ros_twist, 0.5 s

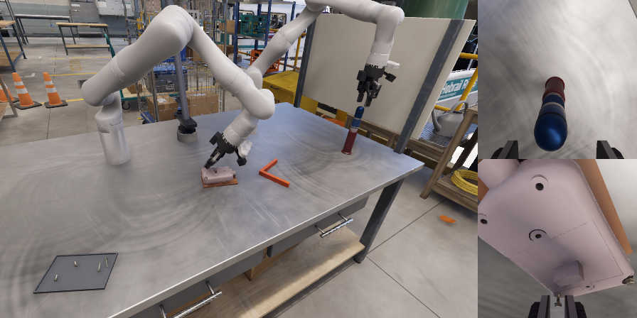R 355 -46 70, -44 -37 -82, 66 -75 -2, 12. L 472 635 264, 0 0 -100, 87 -50 0, 63. Camera 1053 -381 554, -71 47 -52, 52 85 6

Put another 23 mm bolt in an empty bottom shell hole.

right_twist: {linear: {x: 0.003, y: 0.000, z: 0.029}, angular: {x: 0.00, y: 0.00, z: 0.00}}
right_gripper: {position: 0.012}
left_twist: {linear: {x: 0.000, y: 0.000, z: 0.000}, angular: {x: 0.00, y: 0.00, z: 0.00}}
left_gripper: {position: 0.063}
